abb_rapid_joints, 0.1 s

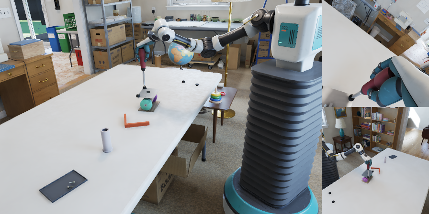R joints 32 52 83 19 -87 48, 485 -643 279, 8 -4 -100, 49 -87 7, 22, tips 16 29 124, 23 65 125, 6 68 125, -10 43 56, -22 42 51. Torso joints 357. Base. Camera 1286 648 682, -52 -74 -43, -80 59 -4
MoveAbsJ [31.8,52.2,82.9,18.6,-87.0,48.4], vmax, fine, tool0;
g_MoveTo 22.1;
Set_thumb [15.5,29.3,123.8];
Set_index [23.3,64.9,125.3];
Set_middle [6.1,67.9,124.8];
Set_ring [-10.1,42.6,55.8];
Set_little [-21.8,41.8,50.9];
Set_torso [356.6];
Set_base [0.0,0.0,0.0];

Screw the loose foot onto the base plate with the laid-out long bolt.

MoveAbsJ [31.6,52.2,83.1,18.6,-87.0,48.6], vmax, fine, tool0;
g_MoveTo 7.2;
Set_thumb [16.0,47.3,117.8];
Set_index [22.6,57.0,122.6];
Set_middle [5.9,56.7,119.9];
Set_ring [-10.2,42.8,55.6];
Set_little [-21.4,41.8,50.9];
Set_base [0.0,-0.1,0.0];
